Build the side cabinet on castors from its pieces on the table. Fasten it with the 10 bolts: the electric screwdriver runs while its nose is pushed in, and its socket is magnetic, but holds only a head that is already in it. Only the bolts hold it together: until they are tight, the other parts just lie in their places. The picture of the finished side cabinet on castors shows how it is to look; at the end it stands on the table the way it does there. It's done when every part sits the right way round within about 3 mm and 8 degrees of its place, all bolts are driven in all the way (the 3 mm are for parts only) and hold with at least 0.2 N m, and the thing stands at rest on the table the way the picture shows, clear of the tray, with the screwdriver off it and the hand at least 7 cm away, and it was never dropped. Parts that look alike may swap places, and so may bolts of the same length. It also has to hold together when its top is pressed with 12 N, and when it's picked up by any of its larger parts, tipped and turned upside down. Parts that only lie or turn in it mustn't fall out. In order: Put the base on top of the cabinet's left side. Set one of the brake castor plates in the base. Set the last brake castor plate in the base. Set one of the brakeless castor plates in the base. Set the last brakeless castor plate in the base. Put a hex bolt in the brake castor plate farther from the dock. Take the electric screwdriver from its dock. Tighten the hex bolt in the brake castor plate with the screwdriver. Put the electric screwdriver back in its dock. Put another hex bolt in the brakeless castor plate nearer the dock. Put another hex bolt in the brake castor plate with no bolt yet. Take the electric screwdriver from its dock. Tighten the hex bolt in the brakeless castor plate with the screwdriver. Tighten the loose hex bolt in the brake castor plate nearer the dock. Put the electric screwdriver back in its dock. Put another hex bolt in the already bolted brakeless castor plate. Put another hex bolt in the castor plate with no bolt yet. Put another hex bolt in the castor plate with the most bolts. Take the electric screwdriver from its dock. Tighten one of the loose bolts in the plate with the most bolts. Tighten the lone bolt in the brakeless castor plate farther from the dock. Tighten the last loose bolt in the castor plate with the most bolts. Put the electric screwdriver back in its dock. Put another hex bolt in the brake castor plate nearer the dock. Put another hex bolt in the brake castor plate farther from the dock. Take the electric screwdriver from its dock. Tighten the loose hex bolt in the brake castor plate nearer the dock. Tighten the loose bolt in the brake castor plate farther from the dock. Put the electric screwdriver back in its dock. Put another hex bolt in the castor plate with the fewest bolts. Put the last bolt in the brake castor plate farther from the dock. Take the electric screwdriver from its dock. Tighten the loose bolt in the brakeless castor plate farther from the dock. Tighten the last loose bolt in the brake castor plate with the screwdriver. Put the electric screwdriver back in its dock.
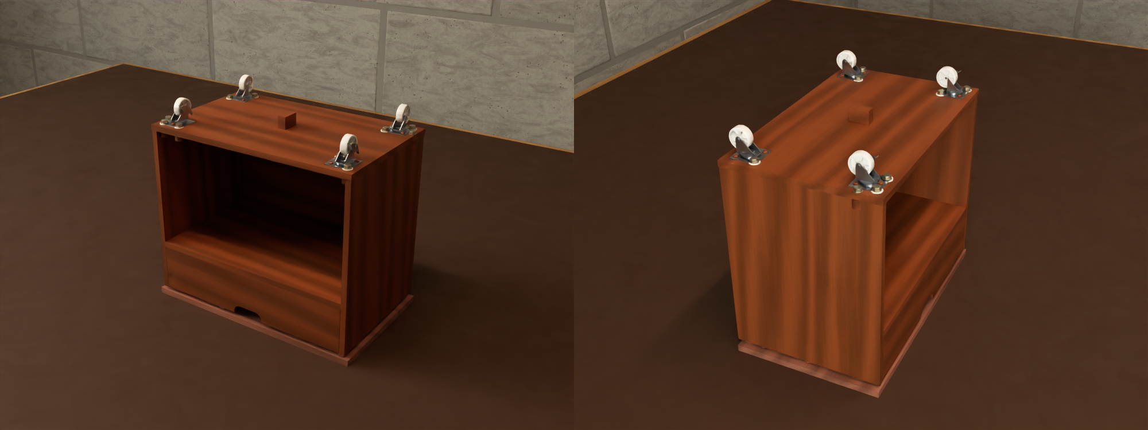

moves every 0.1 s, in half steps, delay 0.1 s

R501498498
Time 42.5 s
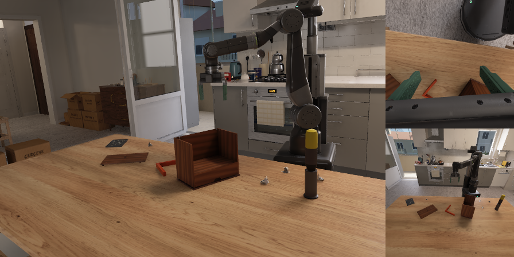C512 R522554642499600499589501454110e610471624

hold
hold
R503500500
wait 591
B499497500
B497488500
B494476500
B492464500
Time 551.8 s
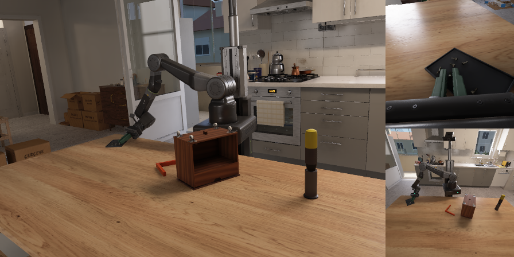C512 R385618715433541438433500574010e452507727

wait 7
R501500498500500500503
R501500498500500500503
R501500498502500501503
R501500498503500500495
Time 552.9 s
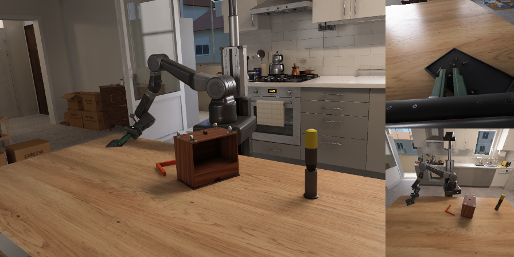C512 R385618715432540438433500574013e452507727

R501500498501500498487
hold
hold
hold
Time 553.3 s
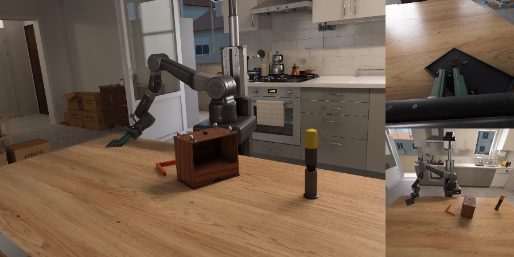C512 R385618715433541438433500574009e452507727

hold
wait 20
R502490497500498500500
R505474496501494498500
R511456489504488495500
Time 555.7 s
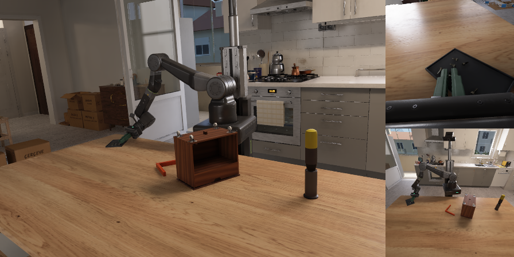C512 R385616715433541438432500573006e453506727

R522446479507478491500
R530444470510470490500
R537446465511468489500
R545450459511468489500
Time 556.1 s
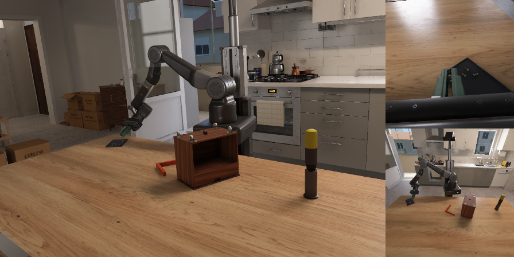C512 R390605710448549430420500560006e455496722

R550456455513466490500
R552460452513466490500
R555462452513466490500
R555464452513466493500
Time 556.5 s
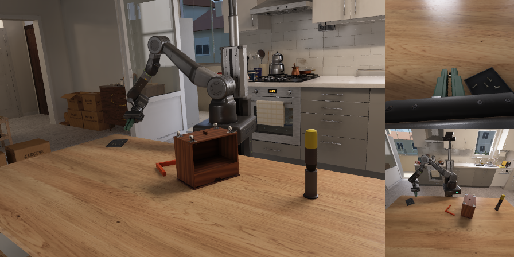C512 R401596701470559425408502539006e457483713

R556466450515466494500
R556470450515468494500
R556472450516468495500
R558472451516466495500
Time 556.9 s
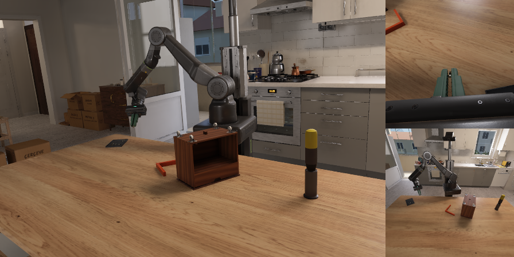C512 R413589690491568427401504516006e460473702

R558474451515466497500
R557476453516468499500
R558476454516468499500
R560476453516466499500
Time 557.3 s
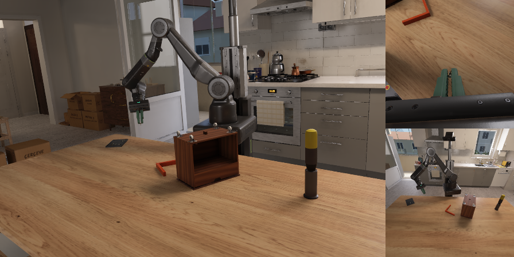C512 R426583680509577437400505491006e465463690

R557480453516466502500
R555480452516468502500
R555478452515468504500
R557478453515468507500
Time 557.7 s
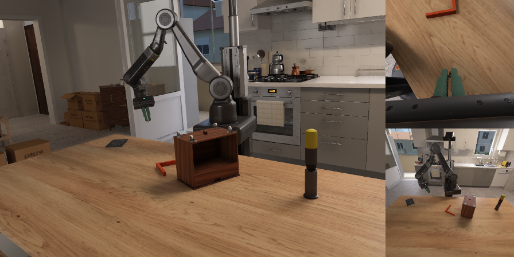C512 R438579669522584450406506467006e473454678

R558480454515468507500
R557480453514468505500
R555482452512468507500
R555482452511468509500
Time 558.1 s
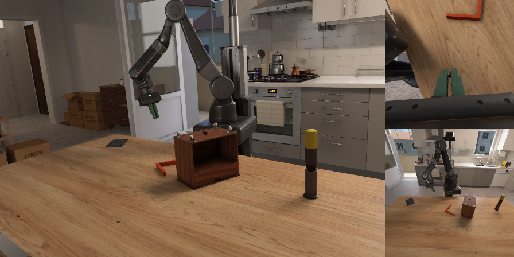C512 R451574659528590466416506446006e484447666

R554482453513468510500
R553482455511466511500
R553484455510466510500
R554484453509468512500
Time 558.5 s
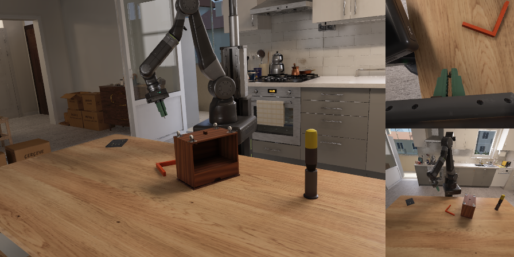C512 R462571649527595482432506426006e498441658

R552484452507468513500
R552484452506468512500
R552484452506468512500
R551484451506468512500
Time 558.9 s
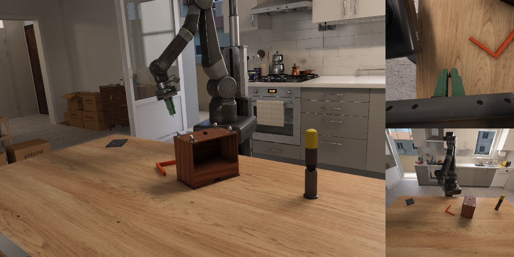C512 R474567638521598494452505412006e513437655

R551484451503468512500
R551486451502466514500
R549486450502466514500
R549488450500468513500
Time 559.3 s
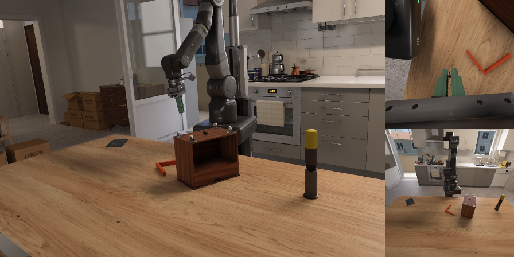C512 R485564627511599502476504403006e526435657

R548490448499468512500
R549490447499468512500
R547490446499466512500
R547492446497466513500
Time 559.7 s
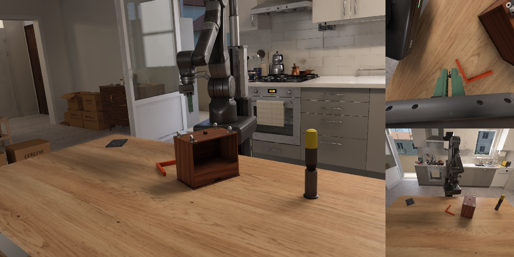C512 R496562616500600503500503400006e532434661

R550494445496468512500
R550494445494468511500
R547496446494466511500
R547498446494466511500
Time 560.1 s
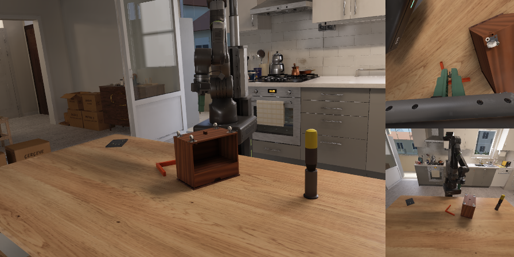C512 R507560604489599499525502403006e534434662

R550500442493466509500
R547506446494468508500
R541512453495472506500
R532518462495476506500
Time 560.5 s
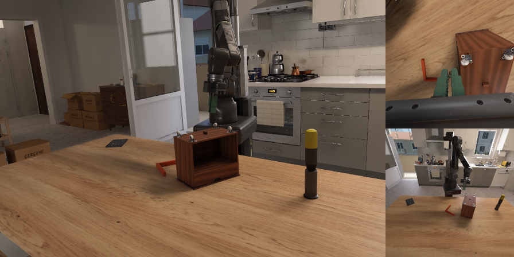C512 R517561592483598492548501413006e535435657

R522524472494480505500
R512524484496486502500
R504520495499492502500
R500514500
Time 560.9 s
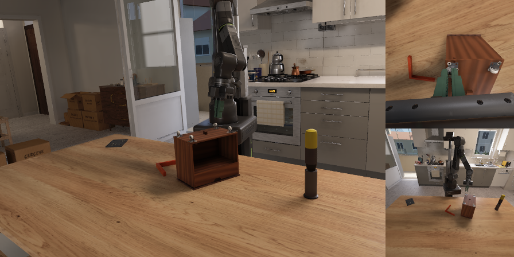C512 R522566587481597487559500420006e537436650

hold
hold
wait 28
R500502500
R499506502
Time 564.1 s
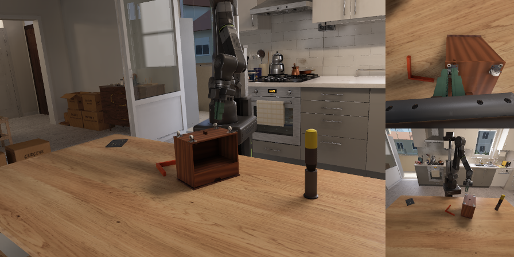C512 R522567587481597486560501420006e538436648

R499510502
R499512502
R499512502
R497510500
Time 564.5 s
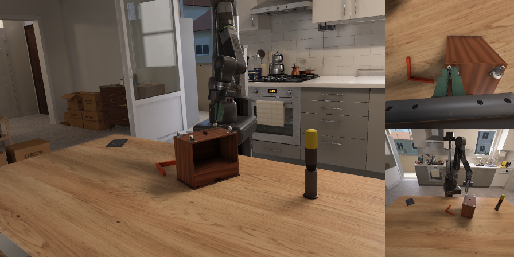C512 R522569587481597486560501420006e538436645

R497510500
R499510502
R500508500
R500504500
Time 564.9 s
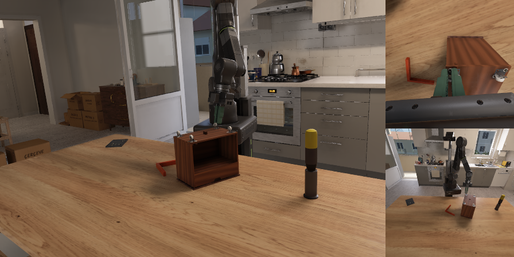C512 R521572588481597486560501420006e539437643

hold
R499502502
hold
hold
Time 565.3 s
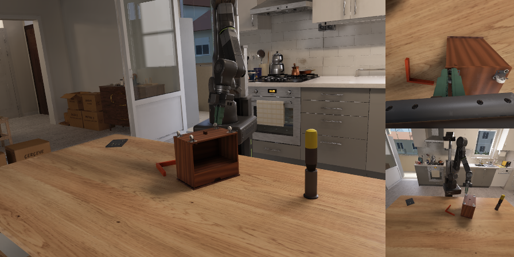C512 R522573587481597486560501420006e539437641

hold
R499502502
hold
hold
R502502501
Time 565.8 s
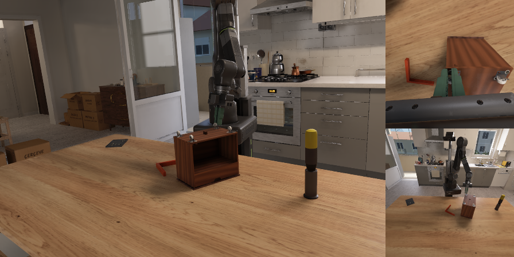C512 R521573587481597486560501420006e539437641

hold
R500504500
R500504500
R499504502
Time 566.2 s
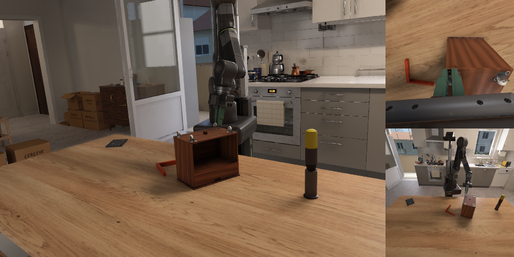C512 R522574587481597486560501420006e539438640

R499504502
hold
hold
R500502500
hold
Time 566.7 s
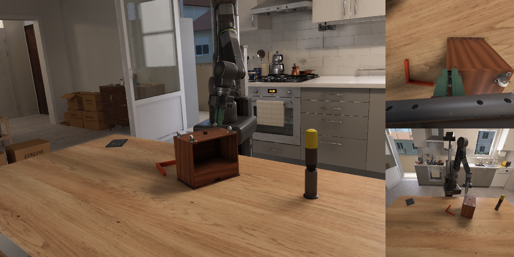C512 R522574588481597486560501420006e539438639

hold
hold
R499502502
hold
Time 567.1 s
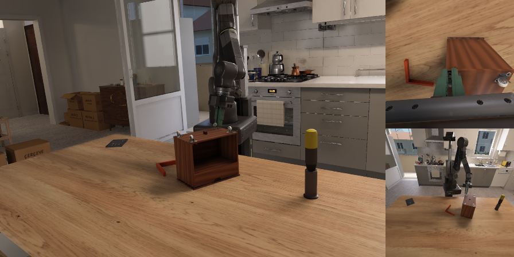C512 R522575587481597486560501420006e539438639

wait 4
R499502502500500500514
R499502502500500500508
hold
hold
